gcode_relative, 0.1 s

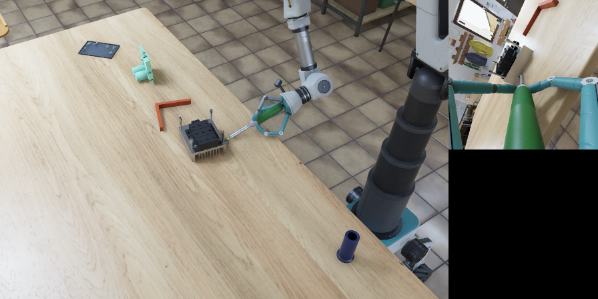R 377 -368 29, 94 -13 -32, -32 6 -95, 21, tips 0 -18 165, 14 7 165, -15 8 165. Base. Camera 1102 575 1141, -38 -58 -72, -84 54 1

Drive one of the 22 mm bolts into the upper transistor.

G91 G1 X0.6 Y0.3 Z-0.4 A0.0 B0.0 C0.0 S6.6
